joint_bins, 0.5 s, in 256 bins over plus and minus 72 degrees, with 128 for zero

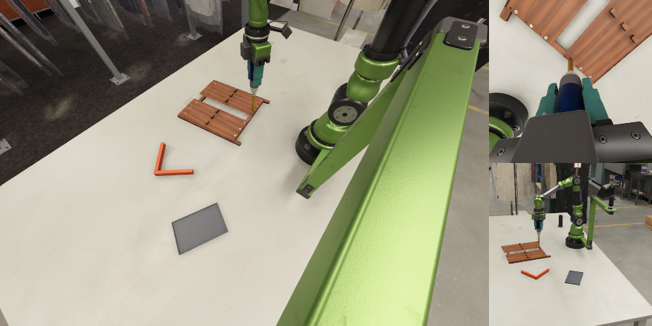R joints -8 0 -8 122 -18 68 -80, 307 -1 166, -1 1 -100, 87 -50 -1, 34. Camera 19 448 528, 28 -38 -88, -80 -59 0

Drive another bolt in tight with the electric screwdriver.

128 128 128 128 128 127 128 3
